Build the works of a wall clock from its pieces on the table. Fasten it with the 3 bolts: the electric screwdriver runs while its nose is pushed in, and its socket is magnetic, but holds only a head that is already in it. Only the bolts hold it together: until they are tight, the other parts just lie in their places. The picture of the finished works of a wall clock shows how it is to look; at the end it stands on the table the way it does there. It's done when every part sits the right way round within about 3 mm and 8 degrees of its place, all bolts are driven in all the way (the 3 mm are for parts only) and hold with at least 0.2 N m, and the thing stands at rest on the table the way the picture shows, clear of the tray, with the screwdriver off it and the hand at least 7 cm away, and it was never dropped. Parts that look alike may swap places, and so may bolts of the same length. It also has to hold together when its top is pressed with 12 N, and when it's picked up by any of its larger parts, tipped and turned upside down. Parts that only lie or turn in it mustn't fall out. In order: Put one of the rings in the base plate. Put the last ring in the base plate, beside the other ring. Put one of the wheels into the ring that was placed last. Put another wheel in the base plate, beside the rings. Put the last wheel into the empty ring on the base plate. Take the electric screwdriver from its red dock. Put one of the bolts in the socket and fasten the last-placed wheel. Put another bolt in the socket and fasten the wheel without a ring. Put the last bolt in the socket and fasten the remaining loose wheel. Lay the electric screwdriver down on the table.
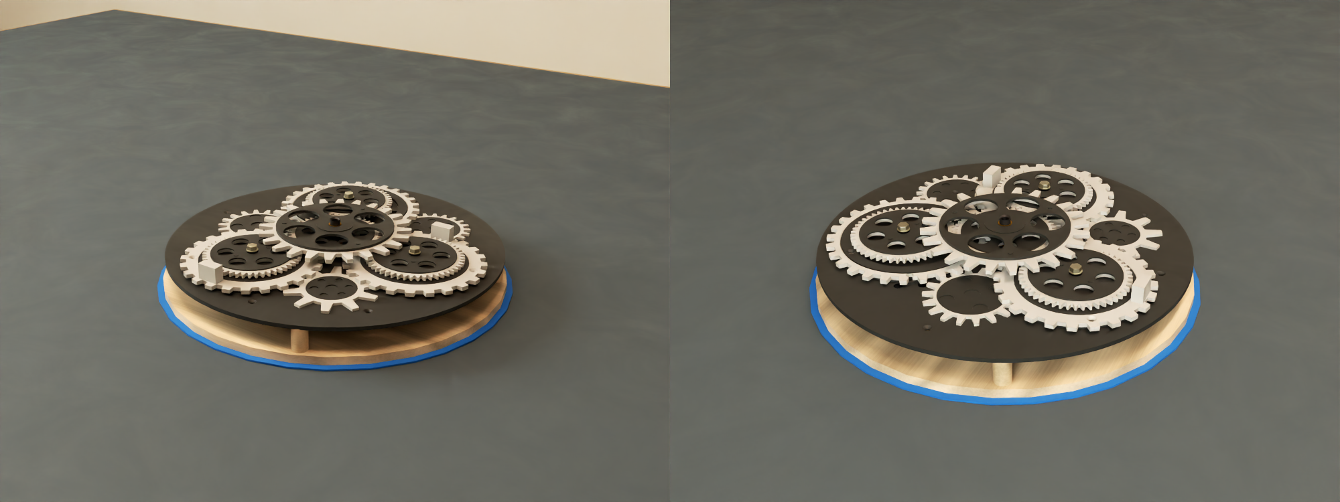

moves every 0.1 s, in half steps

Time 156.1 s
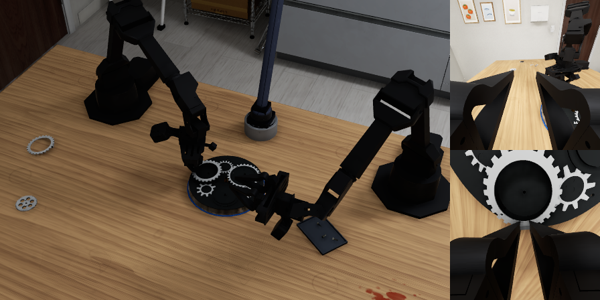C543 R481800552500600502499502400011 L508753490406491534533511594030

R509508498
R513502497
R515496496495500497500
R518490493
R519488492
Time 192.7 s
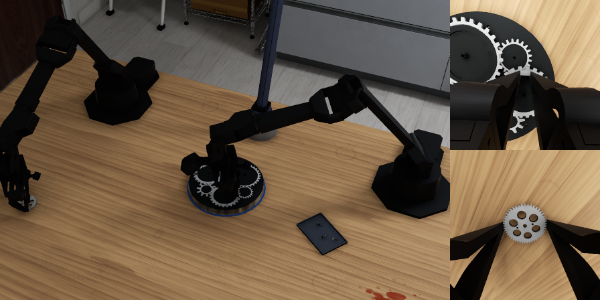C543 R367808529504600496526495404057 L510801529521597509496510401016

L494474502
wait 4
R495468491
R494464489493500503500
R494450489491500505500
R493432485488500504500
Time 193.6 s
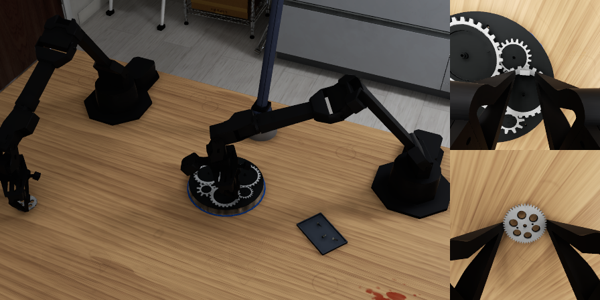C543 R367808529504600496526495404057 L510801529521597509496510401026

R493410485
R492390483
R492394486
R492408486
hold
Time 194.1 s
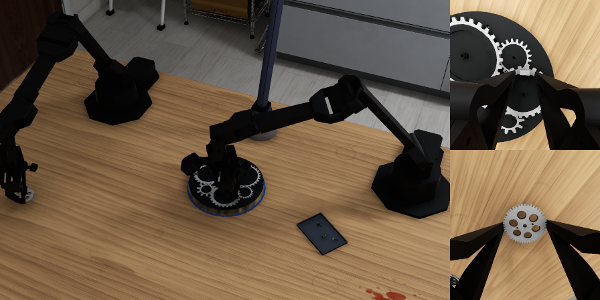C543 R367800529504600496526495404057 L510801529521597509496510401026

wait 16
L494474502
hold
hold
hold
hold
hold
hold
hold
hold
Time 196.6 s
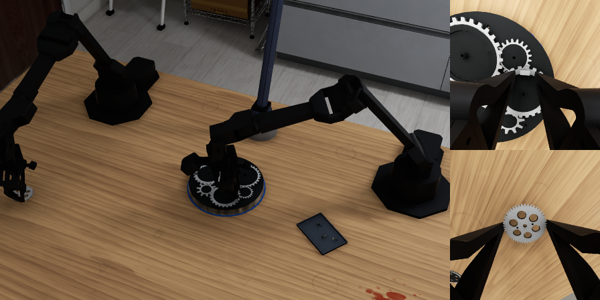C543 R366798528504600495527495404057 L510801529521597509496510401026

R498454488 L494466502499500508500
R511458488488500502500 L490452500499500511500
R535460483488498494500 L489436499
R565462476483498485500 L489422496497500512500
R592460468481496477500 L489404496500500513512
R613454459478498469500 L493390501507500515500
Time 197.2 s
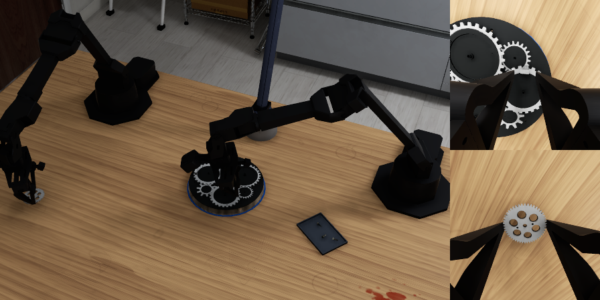C543 R376798526514599492526489404057 L510797529521597509496510401033

R627450455477498465500 L497386510518496516521
R636446455477498462500 L503392520535492518500
R640444457477500462500 L507400531552486523516
R641442459478500459500 L507406538564478526500
R644438462479502458500 L504404537571472531507
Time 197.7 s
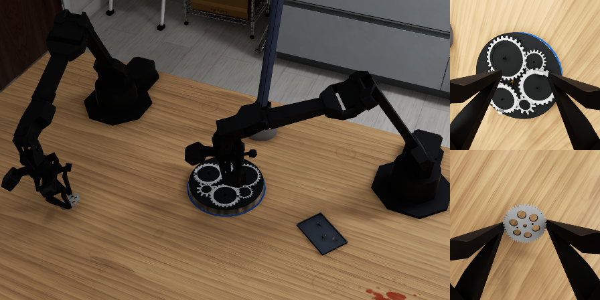C543 R403796519541590484520474406057 L512786535514591539502539408066

R646434465479502458500 L495396535573468534500
R646430468481504457500 L487386526571464538500
R646422471479504455500 L483376514570460539500
R642416473481504454500 L480372501566458542500
R641412477483506453500 L477372487565454543500
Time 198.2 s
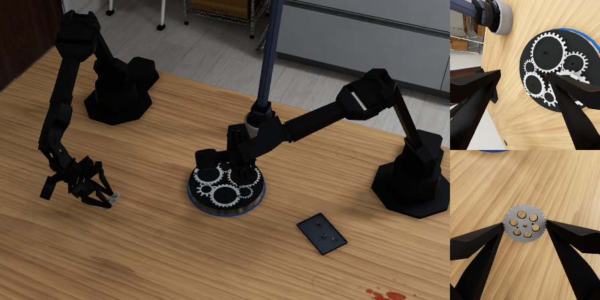C543 R430789514565572477508463407057 L509772539484562577511579439066

R640408480486508450500 L475378472561450544500
R640406486487508449500 L477388455558444543500
R638402490488510446500 L477398436552440543500
R636394494489512445500 L479408419548434541500
R634386498492514442500 L484418403544430536500
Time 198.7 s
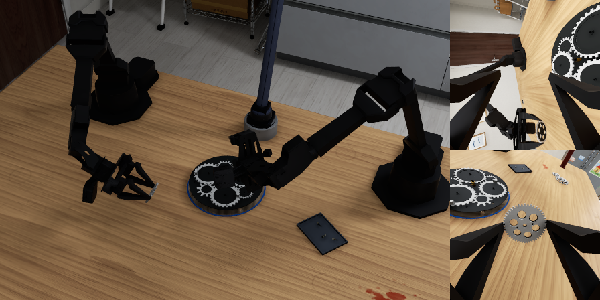C543 R454780511583548471490462408057 L505760530448526581507596474066

R631378500493516439500 L493424388540428534500
R626372504496518437500 L504432377537426530500
R618370503500522433500 L513440372532426528500
R604374502504522435500 L510458382526434520500
R584384502505522442500 L498482407523446513500
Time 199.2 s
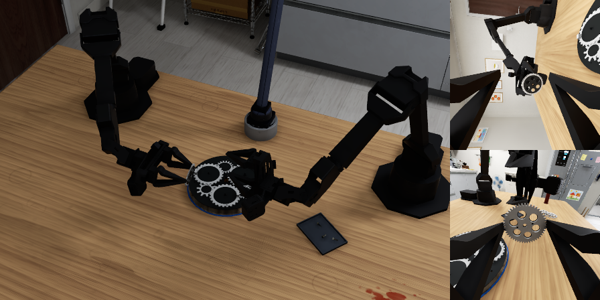C543 R478765511591512461465475410057 L504755508414498550498600502066

R559402504504518453500 L481494441515462506500
R535418505499514467500 L464490475509478505500
R516434508 L456488497
L458486508
R501448507 L468482508
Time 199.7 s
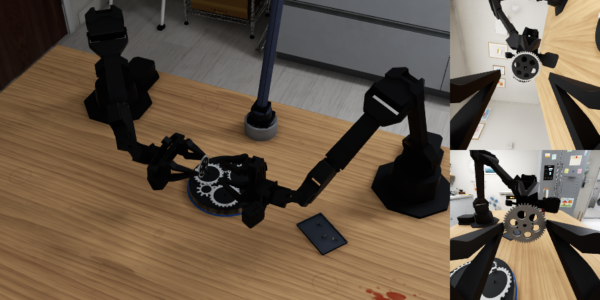C543 R486758511588497453453489412057 L498755502407493535496600509066

hold
L487484500
L492484499
hold
hold
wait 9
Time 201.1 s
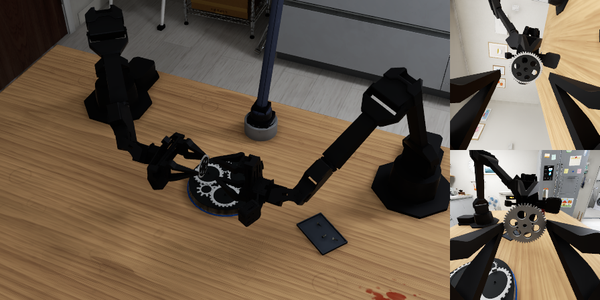C543 R486758511588497453453489412057 L496755502407493535496600509066

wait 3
L494486499
L490486500
L483486504
L472488507
L465488510
L466488512
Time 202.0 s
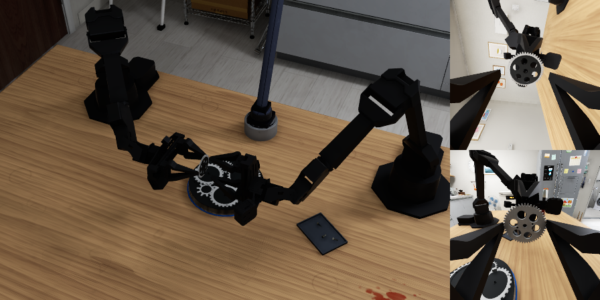C543 R486758511588497453453489412057 L493755503407493535496600509066

L470486511
L478484507
L484484502
L489484499
L493484498498498504482
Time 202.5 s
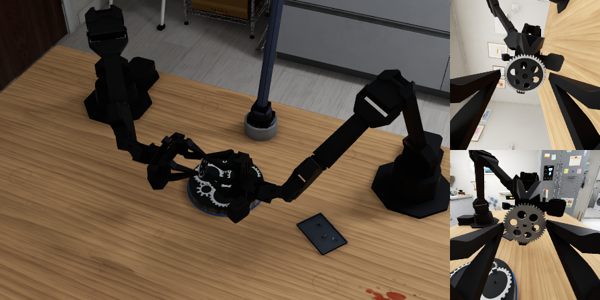C543 R486758511588497453453489412057 L490755505407493535496600509066

L493484498
hold
hold
hold
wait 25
R501456504492500496514 L497486500500500503500
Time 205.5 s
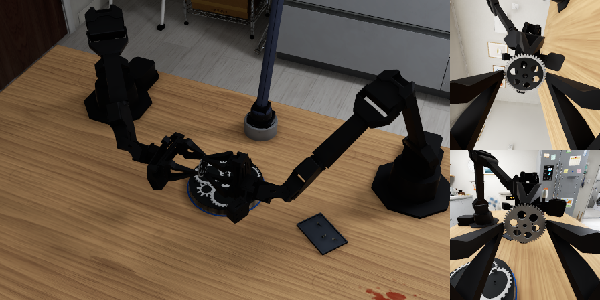C543 R486758511588497453453489412057 L489755505406493535496600509057

R500464503
R500468500495500497500 L498484501
R500468503 L498484501500502503500
hold
hold
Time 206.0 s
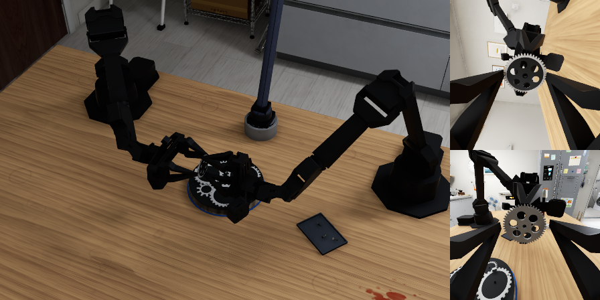C543 R486758511588497453453489412066 L489755505406493535496600509057

R497464505493500498500 L502476499498500507500
R493456511490500497500 L512462498495500509500
R486450514 L522452498493502511500
R472448520 L532452505495506509500
R456446525 L535452521494514505500
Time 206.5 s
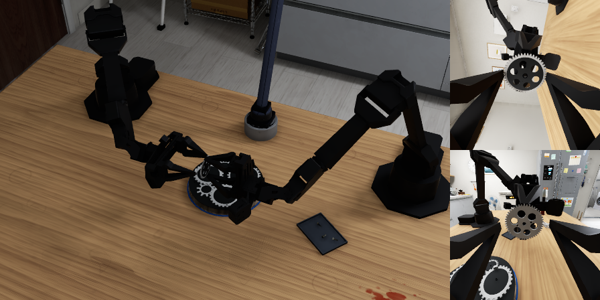C543 R484757512588497453453489412066 L492755505407494537497600509057

R435452534488500497500 L525458554490530497500
R418456542 L515474586488544489500
R404460546486500501500 L506492613485558478500
R391460543483500508500 L503506628481566469500
R383462530477498519500 L510520628473566460500
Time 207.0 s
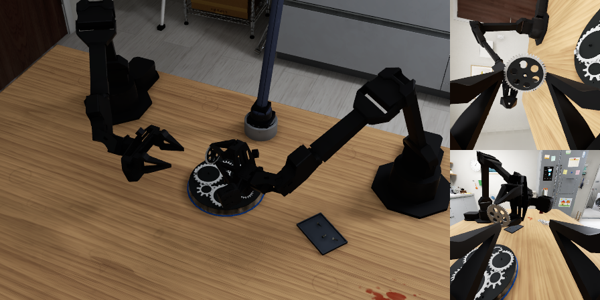C543 R468757518588498453454485413066 L494757523424510564515599501057

R375474513471494531500 L517536614468562454500
R371506498471492544500 L521544593460554450500
R366524489470492552500 L525552572455548447500
R362530487472492555500 L524562550448538444500
R358534488477492557500 L527572530442532447500
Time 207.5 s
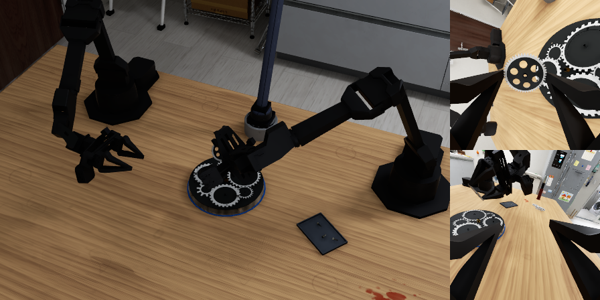C543 R443762518588518457467459415066 L499770539461553576546582467057

R359532493481494556500 L524580511436524449500
R357530497484494554500 L519582495431518452500
R356528500488496553500 L512580480428512458500
R355526501490496552500 L505570468424506463500
R354524506492496550500 L499556457422502470500
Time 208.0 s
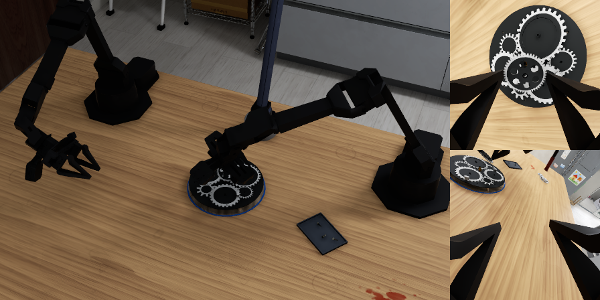C543 R415770519578546458488445418066 L503787536491590544563539433057

R353524512495496548500 L493542452428498478500
R356526518496498547500 L485534456439498487500
R357530522498500545500 L484530464457498494500
R358534527499500544500 L490530478472498497500
R358536531502500544500 L493524488
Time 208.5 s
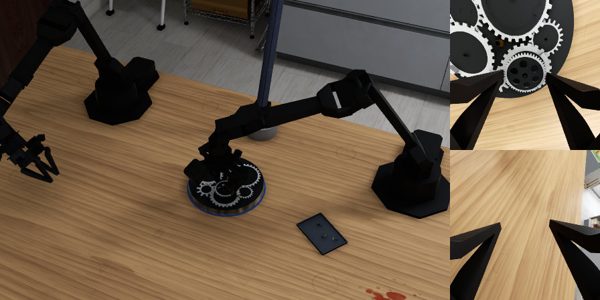C543 R389778523562567459506444417066 L502796529500599511567508426057

R358534537504500543500 L495514494
R360532543505498542500 L499508498
R361530550506498539500 L498502501498500501500
R361526557507498538500
R363522559507498538500
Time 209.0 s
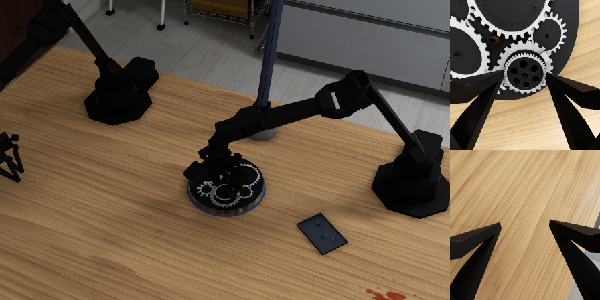C543 R363786534543583465521453414066 L502799529500600510567507426057

R367520560510498538500
R369518566512498537500
R371516572513496536500
R373512578515496534500
R376508581515496534500
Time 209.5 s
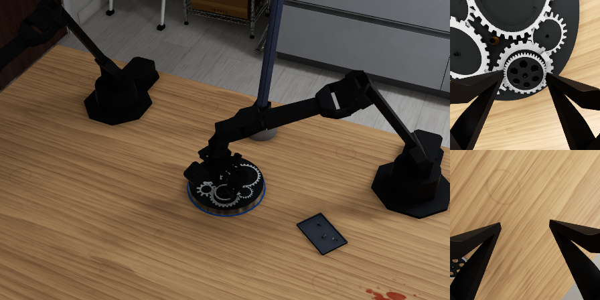C543 R339792548524594475533468411066 L502799529500600510567507426057

R377506583516498533500
R378504585518498532500
R382504586519496531500
R389504586518496529500
R402508579516496526500
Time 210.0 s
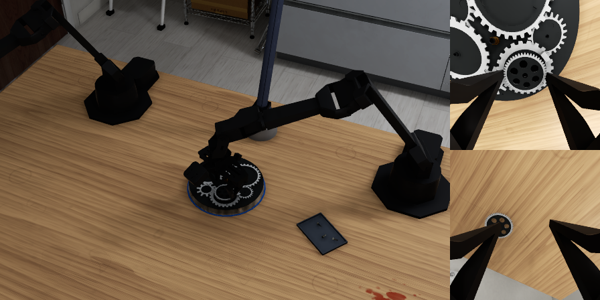C543 R319795565507599489540487409066 L502799529500600510567507426057

R422514565513498520500
R448518547
R470518529505500506500
R484510515
hold
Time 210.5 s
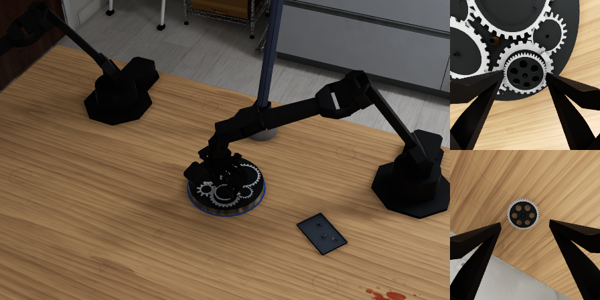C543 R311799573502600494541494409066 L502799529500600510567507426057

hold
hold
R497496502500500503500
hold
hold
hold
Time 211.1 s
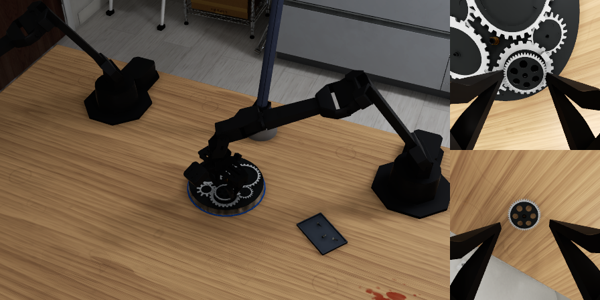C543 R311800573502600495541494409066 L502799529500600510567507426057

hold
hold
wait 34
R496492498500508503500 L494492499
R497494500498518501500 L493494501
R499498498498538501500 L493498501
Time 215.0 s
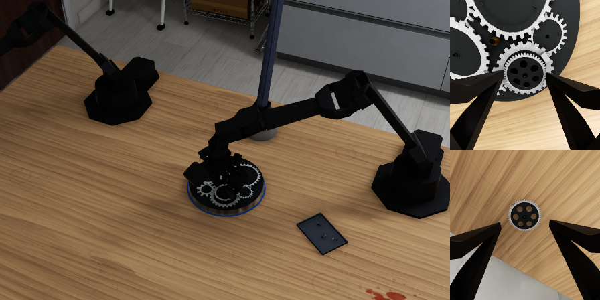C543 R311800574502600495537495407066 L502799529501600510567507426057

R499500498499556498500 L493502501
R499502498499572498500 L490502500500500503500
R499504498499580498500 L490502497
R499506498500582497500 L492498493
R498508501499582496500 L494494492500500503500
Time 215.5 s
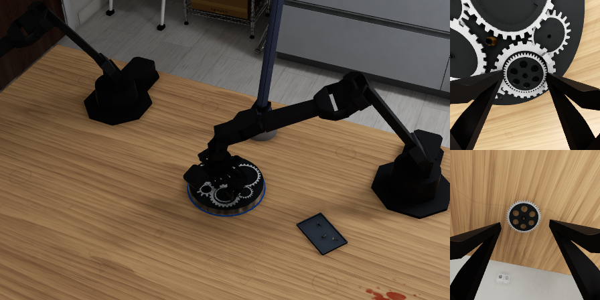C543 R311801574501600494496494400066 L502801529502600510567506426057

R500508500499582496500 L497494493498500501500
R501508502499582496500 L499494493
R500508503500582497500 L500494497500500500500
R500510503500578497500 L500494503
R497512502499564498500 L497494505
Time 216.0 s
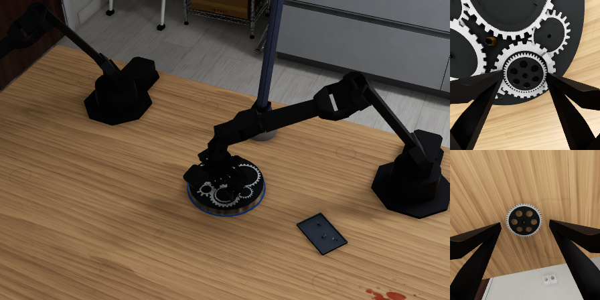C543 R312804574502600494438497422066 L502801529502600510567506426057

R497514502499548498500 L495492507500500503500
R496514501 L491492505
R496512501498514501500 L490492500499500506500
R496510501 L490492497
R497510500 L492492493498500504500
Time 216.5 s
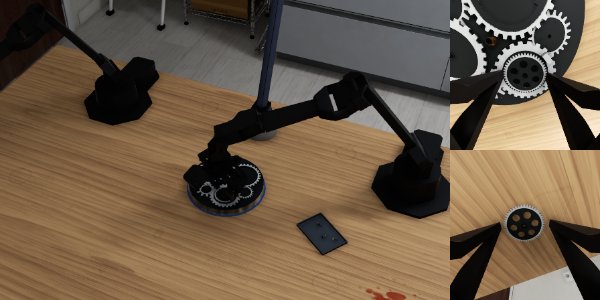C543 R312807574501600494423497436066 L502801529502600510567506426057

L494492492
R496502501 L495494491498500501500
R494488499498502504500 L497494490
R490476497497502505482
R489474496
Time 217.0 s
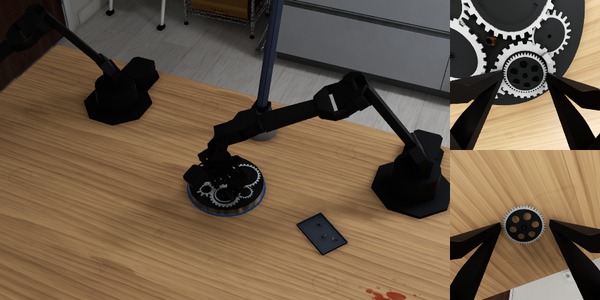C543 R312809574501600494423497436066 L502801529502600510567506426057

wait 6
R489472496
R488466494496502508500
R488458494
R485442494495500509500
R485426494493500511500
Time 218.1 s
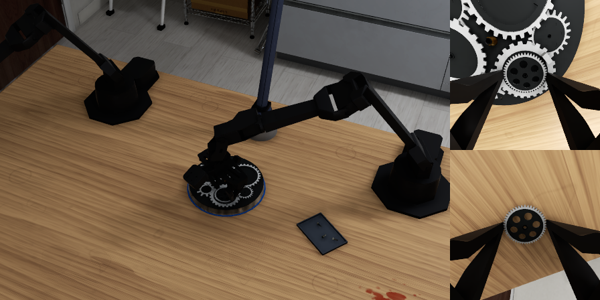C543 R312808574501600494422497437057 L502801529502600510567506426057

R485406494
R483394495
R485400494
R488414494
hold
